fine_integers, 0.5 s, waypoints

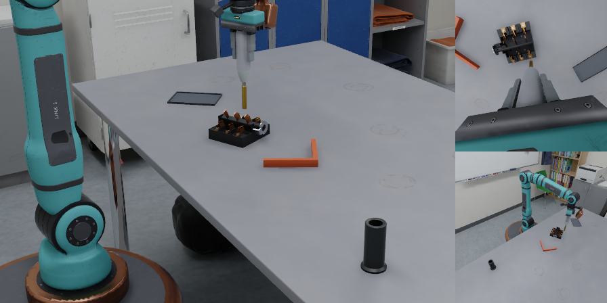R 540 -236 202, -1 1 -100, 15 99 0, 37. Base. Camera -1161 -1178 764, 79 47 -40, 49 -87 -3
54049,-23620,20161,-2355,-31249,-70,3745,0,0,0

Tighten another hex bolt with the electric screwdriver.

53608,-23606,19628,-2359,-31260,-62,0,0,0,0
